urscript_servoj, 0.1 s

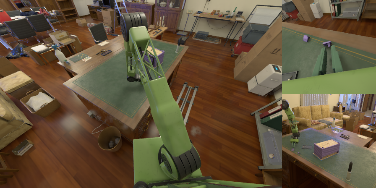R joints -18 53 114 -68 68 -13, 755 2 31, 2 -90 -44, -100 -2 -1, 15. Torso joints 580. Base. Head -5 50. Camera 16 188 737, 64 -6 -77, -9 -100 0
servoj([-0.3064, 0.9265, 1.9972, -1.1868, 1.1783, -0.2184])
rq_move(219)
set_torso([0.580])
set_base([0.000, 0.000, 0.0000])
set_head([-0.0877, 0.8742])

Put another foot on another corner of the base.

servoj([-0.2908, 0.9379, 2.0009, -1.2068, 1.1700, -0.2048])
